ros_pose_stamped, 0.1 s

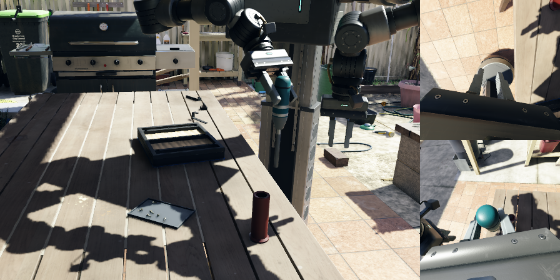R 535 176 324, 40 64 -66, 85 -53 0, 36. L 367 281 181, 0 0 -100, 25 -97 0, 28. Base. Camera 1406 453 543, -83 -44 -34, -48 88 2
right_pose: {position: {x: 0.5353, y: 0.1761, z: 0.3239}, orientation: {x: -0.797, y: -0.443, z: -0.359, w: 0.199}}
right_gripper: {position: 0.0362}
left_pose: {position: {x: 0.3674, y: 0.2809, z: 0.1810}, orientation: {x: 0.992, y: 0.127, z: -0.002, w: 0.000}}
left_gripper: {position: 0.0284}
base: {forward: 0.0000, left: 0.0000, turn_left: 0.000}

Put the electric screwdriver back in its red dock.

right_pose: {position: {x: 0.5941, y: 0.1770, z: 0.3220}, orientation: {x: -0.797, y: -0.443, z: -0.360, w: 0.199}}
right_gripper: {position: 0.0004}
left_pose: {position: {x: 0.3676, y: 0.2809, z: 0.1809}, orientation: {x: 0.992, y: 0.127, z: -0.002, w: 0.000}}
base: {forward: 0.0000, left: 0.0000, turn_left: 0.001}
